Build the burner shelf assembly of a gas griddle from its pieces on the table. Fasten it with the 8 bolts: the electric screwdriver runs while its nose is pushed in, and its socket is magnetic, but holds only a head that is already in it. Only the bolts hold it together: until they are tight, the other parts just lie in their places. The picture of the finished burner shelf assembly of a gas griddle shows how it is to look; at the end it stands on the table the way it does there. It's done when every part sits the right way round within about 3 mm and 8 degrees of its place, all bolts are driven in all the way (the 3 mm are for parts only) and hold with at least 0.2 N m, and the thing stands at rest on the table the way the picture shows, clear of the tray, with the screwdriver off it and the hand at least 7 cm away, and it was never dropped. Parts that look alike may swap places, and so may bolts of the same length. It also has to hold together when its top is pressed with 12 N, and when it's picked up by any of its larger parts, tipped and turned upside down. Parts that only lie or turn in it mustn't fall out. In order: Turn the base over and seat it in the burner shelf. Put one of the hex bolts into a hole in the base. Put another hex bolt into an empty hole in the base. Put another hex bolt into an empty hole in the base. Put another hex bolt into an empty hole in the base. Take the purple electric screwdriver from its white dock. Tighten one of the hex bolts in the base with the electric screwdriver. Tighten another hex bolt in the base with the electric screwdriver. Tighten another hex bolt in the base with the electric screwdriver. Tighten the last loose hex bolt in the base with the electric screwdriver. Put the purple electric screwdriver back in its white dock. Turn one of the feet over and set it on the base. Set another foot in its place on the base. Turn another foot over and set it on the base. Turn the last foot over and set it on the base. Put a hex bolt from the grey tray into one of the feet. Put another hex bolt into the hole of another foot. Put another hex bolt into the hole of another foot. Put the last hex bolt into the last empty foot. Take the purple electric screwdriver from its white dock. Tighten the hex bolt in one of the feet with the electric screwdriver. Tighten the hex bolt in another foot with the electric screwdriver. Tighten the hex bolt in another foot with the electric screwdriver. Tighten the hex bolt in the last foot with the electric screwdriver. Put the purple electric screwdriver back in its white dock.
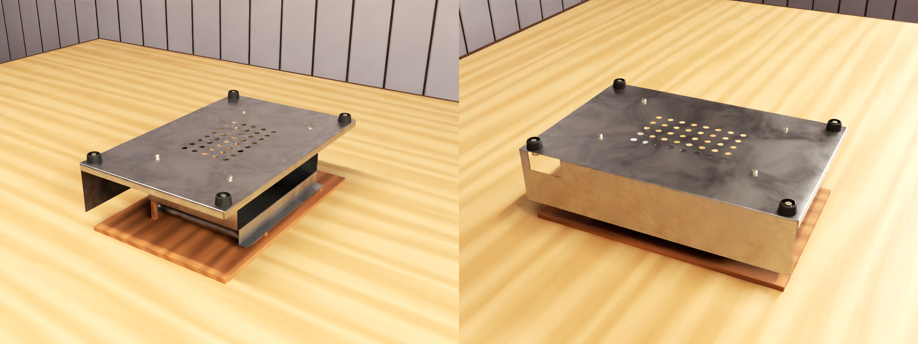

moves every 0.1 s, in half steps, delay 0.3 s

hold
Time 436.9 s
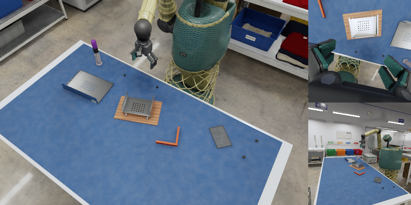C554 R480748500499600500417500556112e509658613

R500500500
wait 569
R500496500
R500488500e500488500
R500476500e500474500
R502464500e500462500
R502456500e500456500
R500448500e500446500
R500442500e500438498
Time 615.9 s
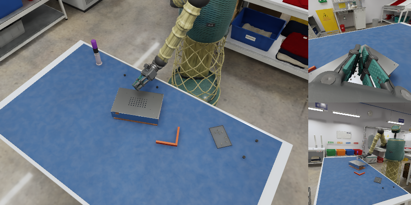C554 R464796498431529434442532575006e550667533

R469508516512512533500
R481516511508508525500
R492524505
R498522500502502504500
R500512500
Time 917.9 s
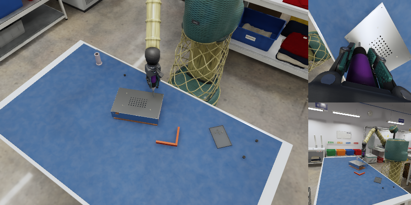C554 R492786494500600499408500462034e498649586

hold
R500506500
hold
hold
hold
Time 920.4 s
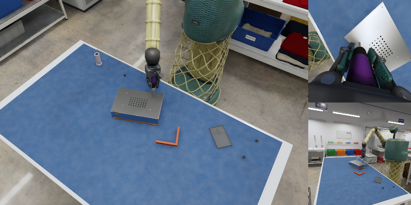C554 R492787494500600499408500462034e498650585

hold
hold
hold
hold
hold
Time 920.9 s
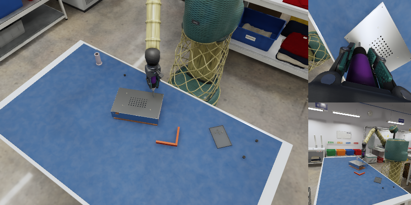C554 R492787494500600499408500462034e498650585

hold
hold
hold
hold
hold
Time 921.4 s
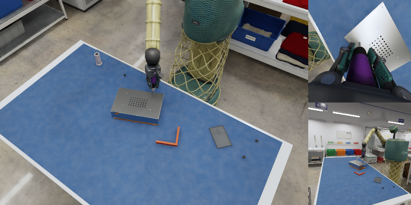C554 R492787494500600499408500462034e498650585

hold
hold
hold
hold
hold
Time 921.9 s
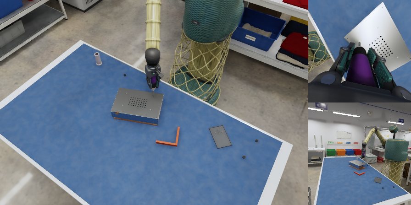C554 R492787494500600499408500462034e498650585

R500500500
R500492500
R502488500
R502482498
R504474494
R506474492
R504484494
R500494498
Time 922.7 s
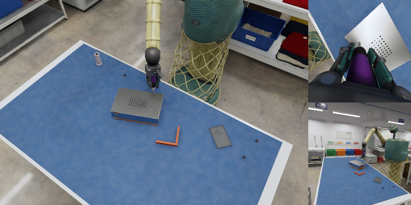C554 R492786494500600499408500462034e498649586

hold
hold
hold
hold
hold
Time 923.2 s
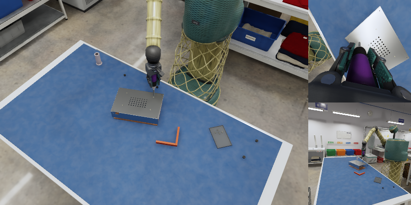C554 R493782493500600499408500462034e499648587

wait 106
R496490506
R487482513502502500500
R472480528502508500500
R455486545502512500500
R440492558504512500500
R430494568506514500500
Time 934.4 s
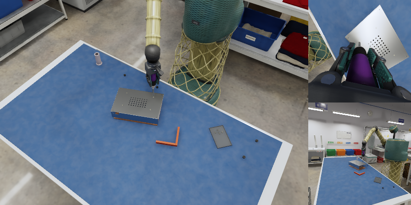C554 R491780494500600500407500462034e498647588

R427496570504516500500
R429494572504518500500
R429494574504518500500
R429494572504518500500
R429494572504518500500
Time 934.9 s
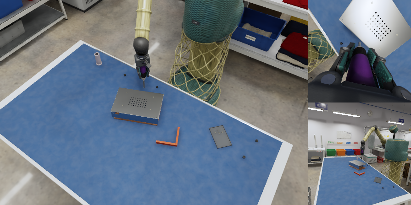C554 R475779510500600502403501475034e491642598

R429494572504518500500
R429494572502518500500
R427494570502518500500
R427496570502518500500
R427496570502520502500
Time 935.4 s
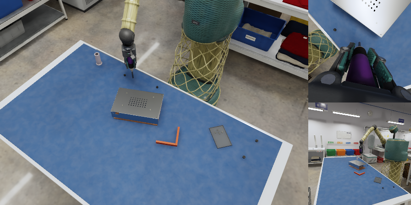C554 R455778530501600505400502492034e482638610

R427494570500520502500
R427492570500520500500
R429494572500520500500
R429494572500520502500
R429494570500520502500
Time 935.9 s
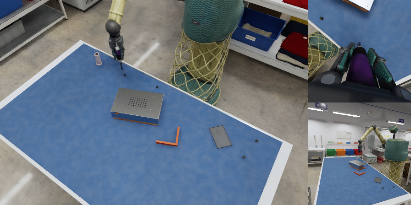C554 R434777549502600505401502510034e474636622

R429492570500520502500e471502548
R427494572498520502500
R427494572498520502500
R429494570498522504500
R429494570500522504500
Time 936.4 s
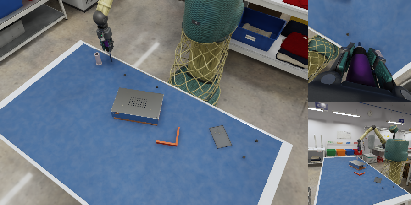C554 R416777566503600504404502527034e466636635

R429494570500520504500
R429494570498520506500
R442514556498516506500
R466544536500510504500
R485564515
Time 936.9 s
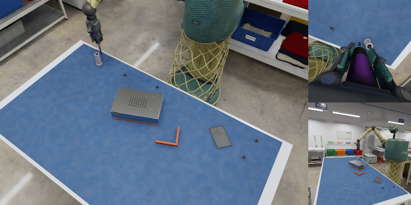C554 R393776588501600501412501548034e459637647

R498570502
R502566500
R502558500
R502546498
R502532498
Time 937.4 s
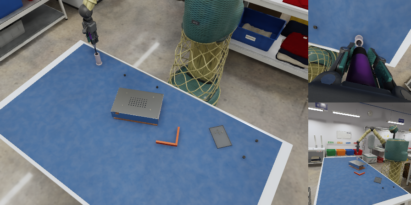C554 R384789597499600501416499555034e451644647

R502518498
R504504500
hold
hold
hold
